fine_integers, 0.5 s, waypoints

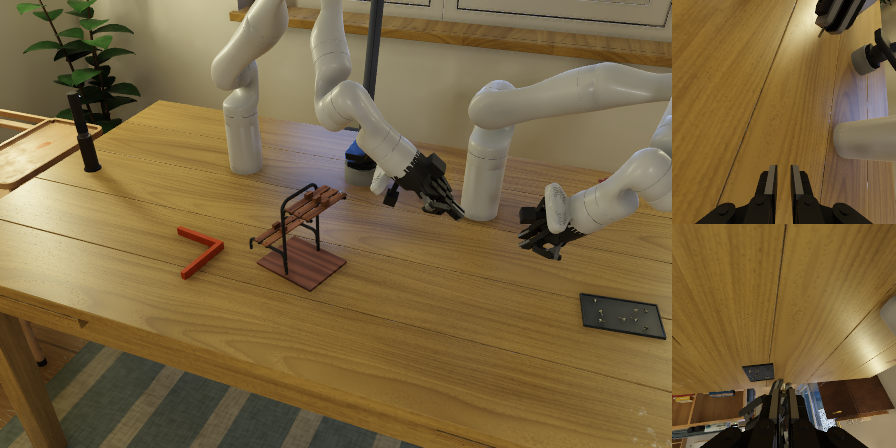R 331 305 167, -19 70 -69, -98 -14 13, 6. L 309 461 118, -38 -53 -76, -78 -25 57, 12. Camera 1344 449 814, -77 -30 -57, -36 93 -1
33131,30463,16740,-18830,17181,9290,595,30905,46108,11806,20479,-13048,-508,1206

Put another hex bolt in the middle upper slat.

37343,23656,18989,-25104,9558,4718,16,32333,51882,10383,26278,-5523,-2670,897
